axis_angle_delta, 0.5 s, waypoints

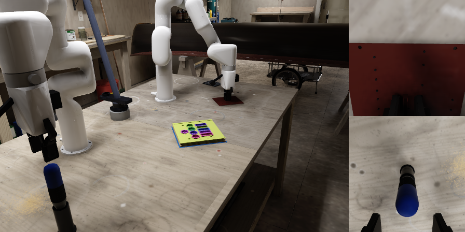R 399 -650 258, 0 0 -100, -99 17 -1, 56. L 402 449 37, 0 -1 -100, -68 73 0, 16. Camera 950 -951 555, -50 77 -39, 85 53 -4

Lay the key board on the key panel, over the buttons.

left position: 0.0 0.0 -0.2; rotation: 0.29 -0.92 -0.25 0.2; gripper: 0.0
